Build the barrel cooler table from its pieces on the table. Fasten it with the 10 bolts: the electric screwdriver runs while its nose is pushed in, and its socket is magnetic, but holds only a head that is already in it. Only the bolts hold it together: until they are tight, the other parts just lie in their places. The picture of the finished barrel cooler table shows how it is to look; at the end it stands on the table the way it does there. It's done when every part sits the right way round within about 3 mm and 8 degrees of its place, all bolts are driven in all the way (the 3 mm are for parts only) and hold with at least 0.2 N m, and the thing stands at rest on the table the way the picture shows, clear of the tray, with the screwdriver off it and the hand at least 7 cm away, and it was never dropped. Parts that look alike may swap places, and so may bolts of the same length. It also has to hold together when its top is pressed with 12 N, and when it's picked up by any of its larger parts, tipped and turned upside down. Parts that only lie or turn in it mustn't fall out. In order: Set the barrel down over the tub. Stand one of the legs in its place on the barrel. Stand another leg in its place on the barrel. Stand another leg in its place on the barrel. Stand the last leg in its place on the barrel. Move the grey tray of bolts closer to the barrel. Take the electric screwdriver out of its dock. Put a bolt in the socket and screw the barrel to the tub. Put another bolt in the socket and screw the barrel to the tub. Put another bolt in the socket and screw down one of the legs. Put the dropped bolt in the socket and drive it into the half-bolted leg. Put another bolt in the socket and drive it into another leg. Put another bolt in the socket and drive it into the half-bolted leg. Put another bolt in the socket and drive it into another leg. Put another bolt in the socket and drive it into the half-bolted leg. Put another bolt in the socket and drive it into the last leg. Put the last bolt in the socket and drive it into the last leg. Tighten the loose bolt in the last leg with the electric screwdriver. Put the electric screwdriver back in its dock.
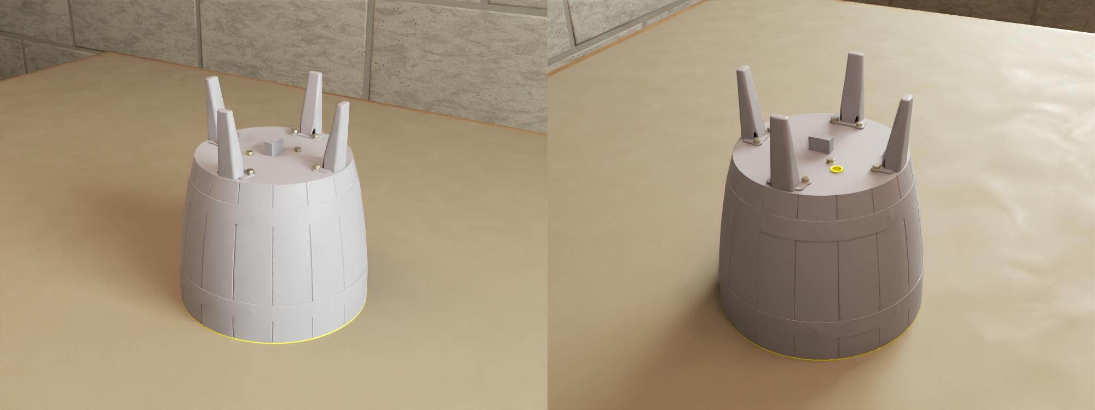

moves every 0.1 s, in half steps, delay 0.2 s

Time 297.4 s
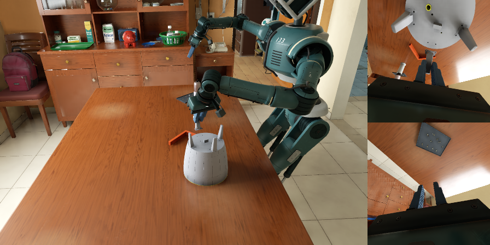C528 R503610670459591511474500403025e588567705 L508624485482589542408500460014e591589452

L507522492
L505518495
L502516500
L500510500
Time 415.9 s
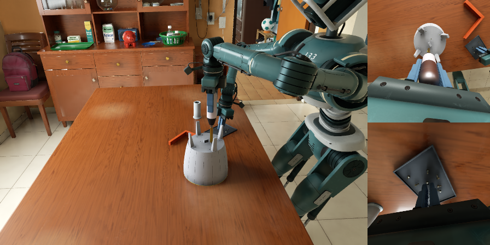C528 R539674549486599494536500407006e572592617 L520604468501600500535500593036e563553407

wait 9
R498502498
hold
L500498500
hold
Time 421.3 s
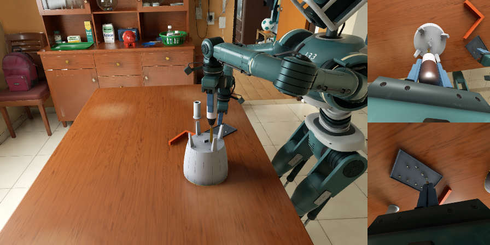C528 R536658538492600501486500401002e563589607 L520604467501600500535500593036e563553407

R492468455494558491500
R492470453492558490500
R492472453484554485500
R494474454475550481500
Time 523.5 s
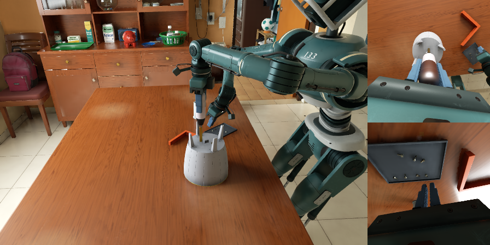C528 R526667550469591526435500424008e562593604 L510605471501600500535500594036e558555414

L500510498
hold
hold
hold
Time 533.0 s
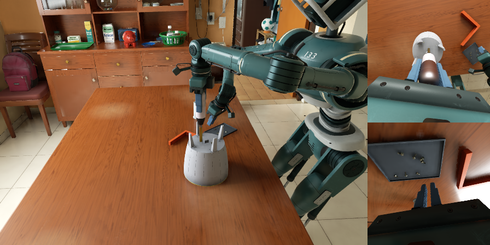C528 R526664550469591527434500425010e562592604 L510605471501600500535500594036e559554414

hold
hold
hold
hold
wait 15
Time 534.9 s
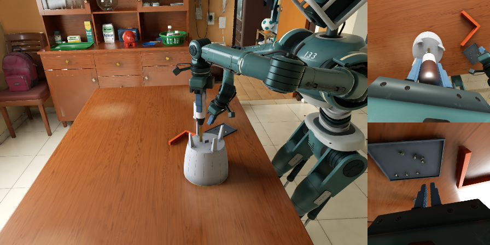C528 R526664550469591527434500425010e562592604 L510605471501600500535500594036e559554414

hold
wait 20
R500500500500498498503
R503498497497492497500
R507496492494480493500
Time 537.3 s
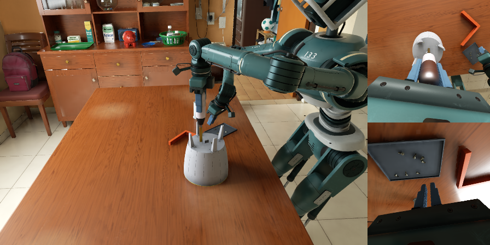C528 R526664550469591527434500425010e562592604 L510605471501600500535500594036e559554414

R511492485491464488500
R514492481490454482503
R516490478490450480503
R518492478491448479495
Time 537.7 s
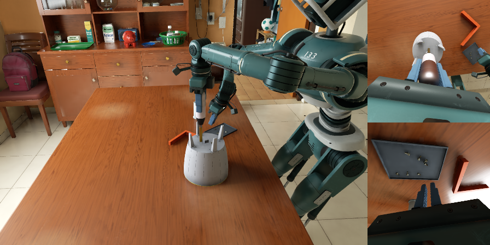C528 R528663548471594517449500414010e563590607 L510605471501600500535500594036e559554414

R518494480493450479500
R513506485496460482500
R507524494498478490500
R504534499
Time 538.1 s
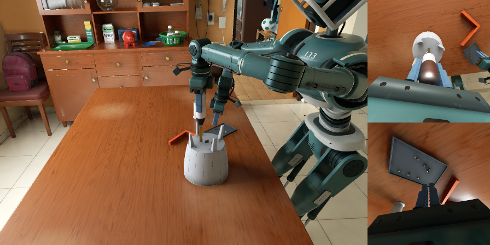C528 R531662543484599502486500401006e565587610 L510605471501600500535500594036e559554414

R502528500
R502516498
R500508500
hold
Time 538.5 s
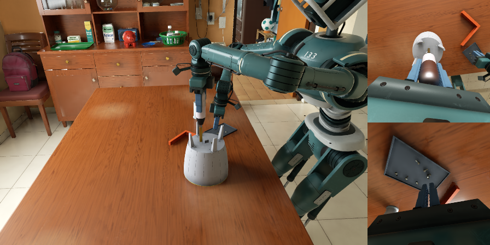C528 R532667543485599502489500401006e564589609 L510605471501600500535500594036e559554414

R500500500
hold
hold
hold
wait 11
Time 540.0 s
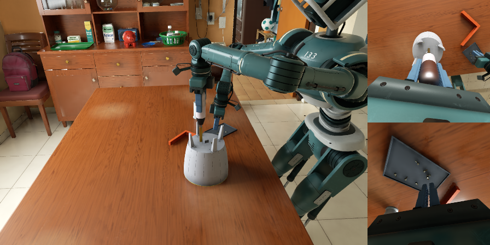C528 R532668543485599502489500401006e564590609 L510605471501600500535500594036e559554414

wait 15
R500506500
R502514500
R502520500
R500522498
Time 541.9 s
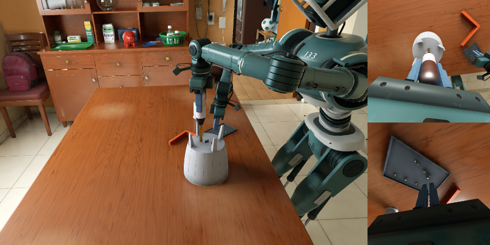C528 R532668543485599502489500401006e564590609 L510605471501600500535500594036e559554414

R498520498
R500514500
R500510502
R500508500
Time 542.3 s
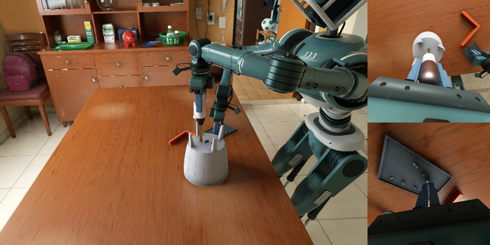C528 R532673543485599502489500401006e564592608 L510605471501600500535500594036e559554414

R500506500
R502504500
hold
hold
R502504500500500500500
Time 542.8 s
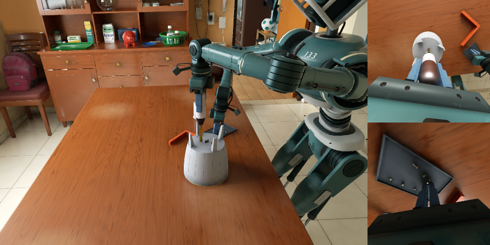C528 R532674543485599502489500401006e564593608 L510605471501600500535500594036e559554414

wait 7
R502502500
R503502497
hold
hold
hold
hold
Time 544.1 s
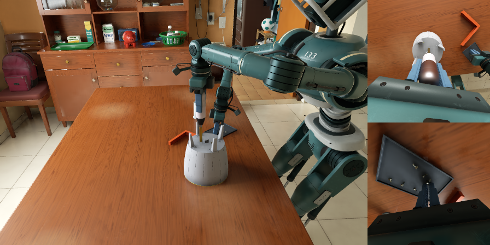C528 R532674542485599502489500401006e564593607 L510605471501600500535500594036e559554414

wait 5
R502500500500500500494
hold
hold
hold
hold
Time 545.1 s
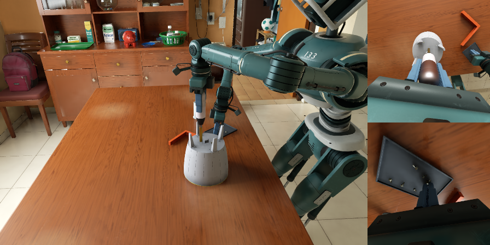C528 R532674542485599502489500401002e564593607 L510605471501600500535500594036e559554414

hold
hold
hold
hold
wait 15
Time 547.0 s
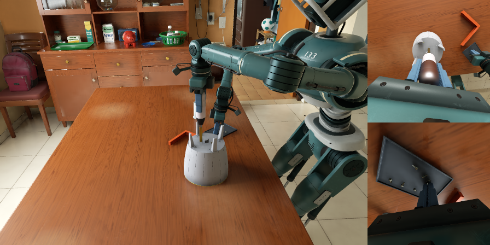C528 R532674542485599502489500401002e564593607 L510605471501600500535500594036e559554414

R500494500
R500484502
R500468498500506500500
R500452490500514498500
R499446476499528494500
R496452462498546490500
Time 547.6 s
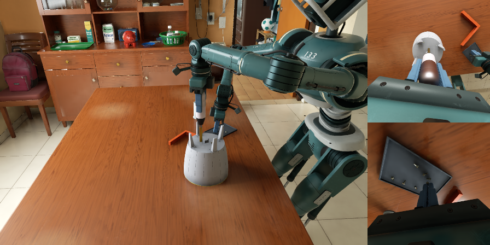C528 R532669542485599502486500401002e564590608 L510605471501600500535500594036e559554414

R494460452496558491500e468492456
R495462448496560491500
R495462448494560491500
R495462448494560491500
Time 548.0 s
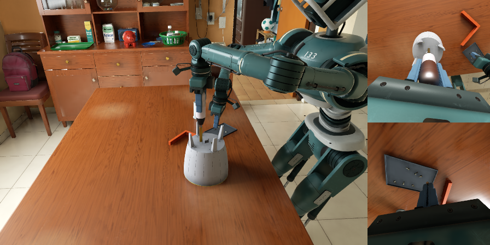C528 R532660535491600504459500409002e559589603 L510605471501600500535500594036e559554414

R495462450490558492500
R495462448483556489500
R497466449477552487500
R498470451466546483500
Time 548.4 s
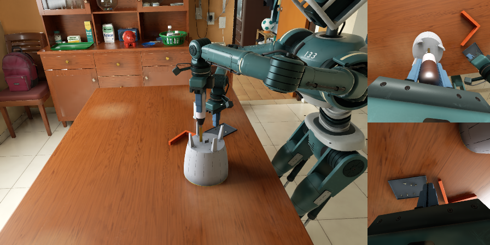C528 R530651523500600500421500438002e554589593 L510605471501600500535499594036e559554414

R497472456457540483500
R493472459454538485500
R493472457452538488500
R495470456453538490500
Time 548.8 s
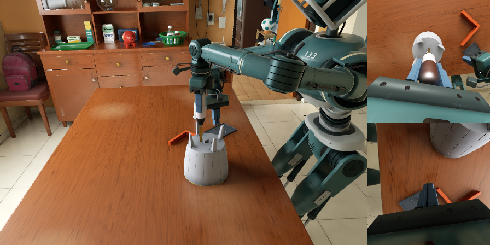C528 R530645514507597478407499464002e556591595 L510605471501600500535499594036e559554414

R493468459451538492500
R491466457450538496500
R489466457451538500500
R487466460452536504500
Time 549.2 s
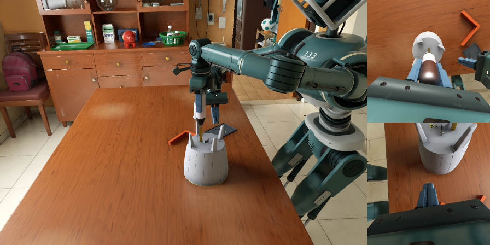C528 R528639505503583444400499492002e561597602 L510605471501600500535500594036e559554414

R485468460453536508500
R483470457455538510500
R484480452463530508500
R485496448475518505500e502542469
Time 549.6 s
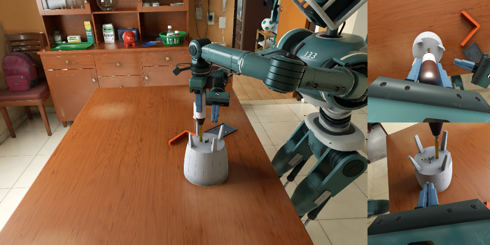C528 R525632496483559421402498520002e569605606 L510605471501600500535500594036e559554414

R483512448488508503500
R484522452496504501500
R488522462
R490522473
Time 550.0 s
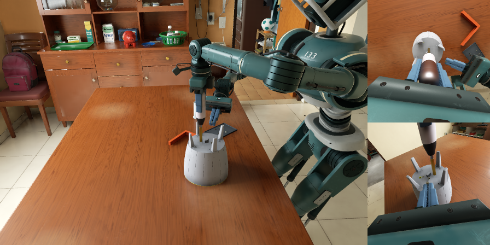C528 R521631486468542415406500535002e569613601 L510605471501600500535500594036e559554414

R495520485
R496518493
R497514497
R500512498
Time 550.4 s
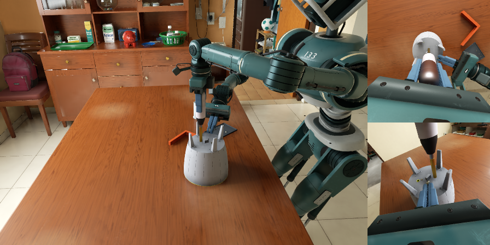C528 R519635480468542415407500536002e568617595 L510605471501600500535499594036e559554414

R500508498
R500508500
hold
hold
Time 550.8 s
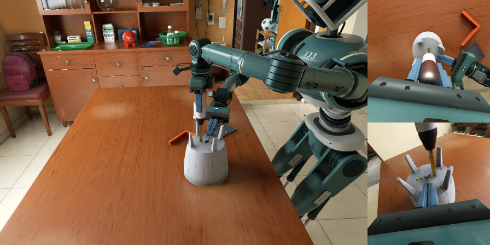C528 R519637479467541415407500536002e568618594 L510605471501600500535500594036e559554414

R500510500
hold
hold
hold
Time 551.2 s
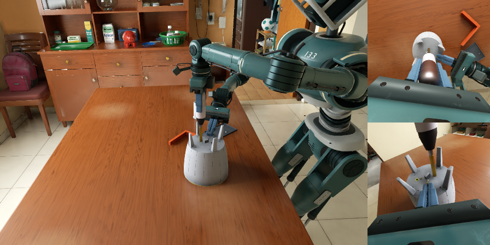C528 R519637479467540415407500536002e568618594 L510605471501600500535500594036e559554414

hold
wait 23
L500492500
L500486500
L503474497
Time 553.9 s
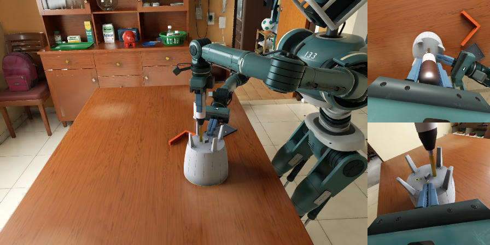C528 R519637479467540415407500536002e568618594 L510605471501600500535500594036e559554414

L511470496
L530478487
L545492482
L543502481
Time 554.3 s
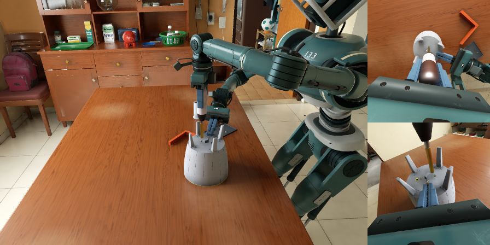C528 R519637479467540415407500536002e568618594 L512600470501600500535500594036e559552414

L532508487
L517514494
L506516499
L500512500
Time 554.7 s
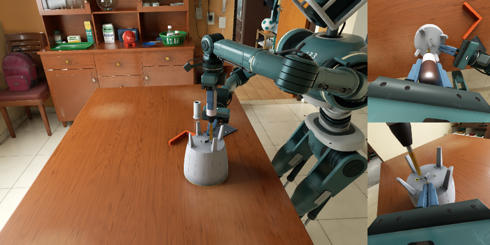C528 R519637479467540415407500536002e568618594 L520602467501600500535500594036e564552406

L500508500
L500504500
L500504500
hold
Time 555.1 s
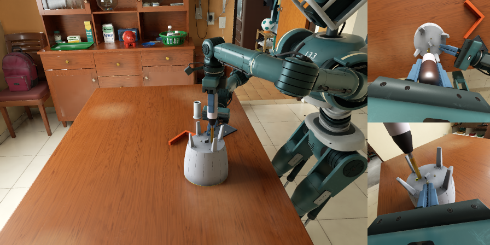C528 R519637479467540415407500536002e568618594 L520604467501600500535500594036e563553406

hold
hold
hold
hold
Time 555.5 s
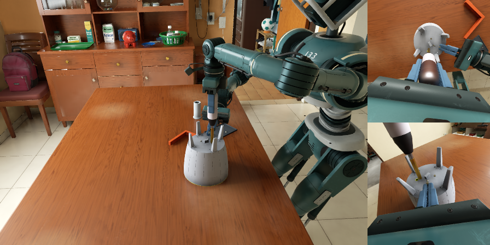C528 R519637479467540415407500536002e568618594 L520604467501600500535500594036e563553406

hold
hold
hold
hold
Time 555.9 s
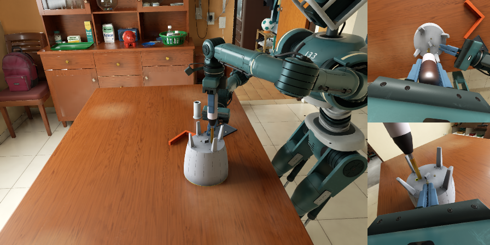C528 R519637479467540415407500536002e568618594 L520604467501600500535500594036e563553406

hold
hold
hold
hold
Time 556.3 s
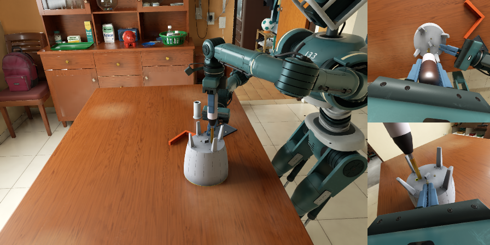C528 R519637479467540415407500536002e568618594 L520604467501600500535500594036e563553406

hold
hold
L498500498
hold
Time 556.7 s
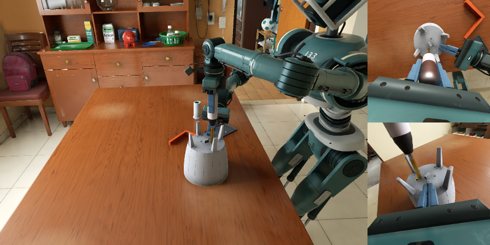C528 R519637479467540415407500536002e568618594 L520604467501600500535500594036e563553406

L497500497
L495500497
L498500498
hold
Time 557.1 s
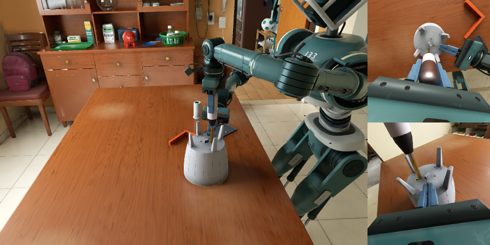C528 R519637479467540415407500536002e568618594 L520604467501600500535499594036e563553406

hold
L500498500
hold
hold
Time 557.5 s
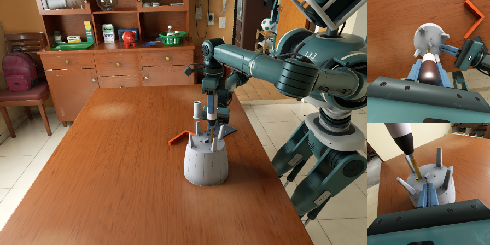C528 R519637479467540415407500536002e568618594 L520604467501600500535499594036e563554406

hold
hold
hold
hold
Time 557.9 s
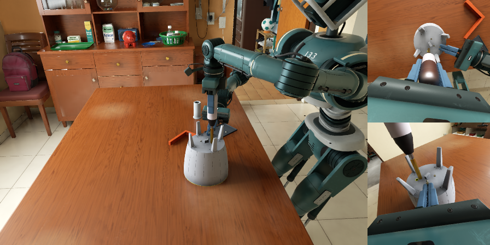C528 R519637479467540415407500536002e568618594 L520604467501600500535499594036e563553406

hold
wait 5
L500500500
L500504500
L500506500
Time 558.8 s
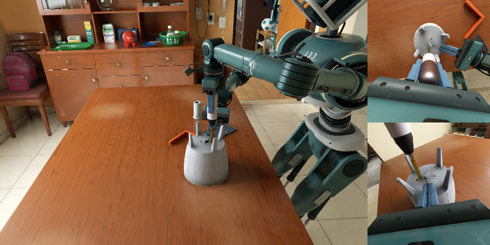C528 R519637479467540415407500536002e568618594 L520604467501600500535499594036e563553406

L500504498
L500506498
L500508498
L500508498
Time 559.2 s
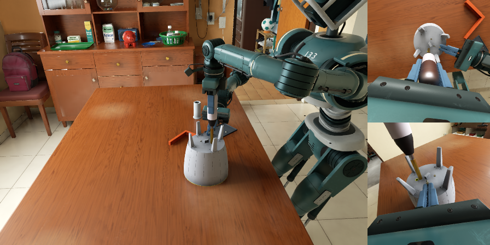C528 R519637479467540415407500536002e568618594 L520605467501600500535499594036e563554405

L500508498
L500508498
hold
L500508498
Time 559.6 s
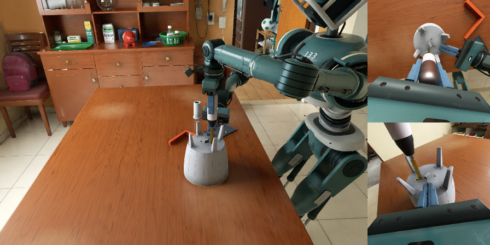C528 R519637479467540415407500536002e568618594 L520605467501600500535499594036e563554405

hold
L500510498
hold
hold
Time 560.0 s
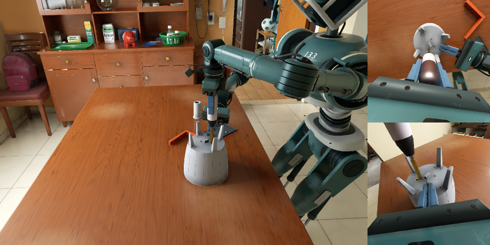C528 R519637479467540415407500536002e568618594 L520605467501600500535499594036e563554405

L498508498
hold
hold
hold
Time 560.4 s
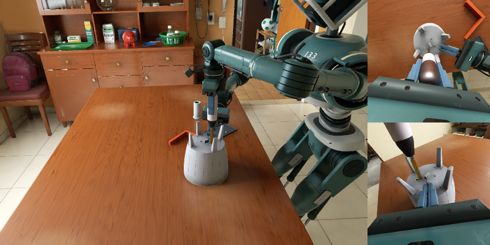C528 R519637479467540415407500536002e568618594 L520605467501600500535499594036e563554405

hold
hold
L500504498
L500500498
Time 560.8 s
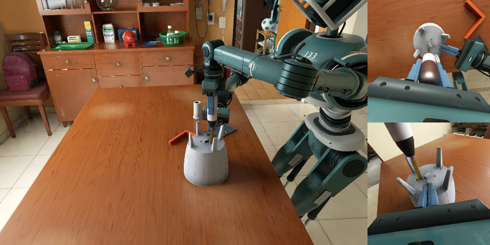C528 R519637479467540415407500536002e568618594 L520605467501600500534499594036e563554405

L500498498
L500498498
L500498498
hold
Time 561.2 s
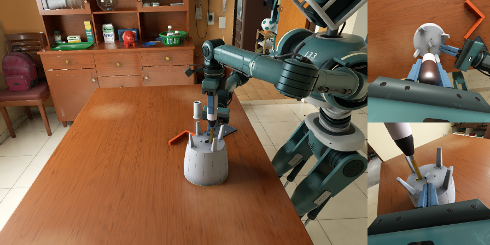C528 R519637479467540415407500536002e568618594 L520605467501600500535499594036e563554405

hold
hold
hold
hold
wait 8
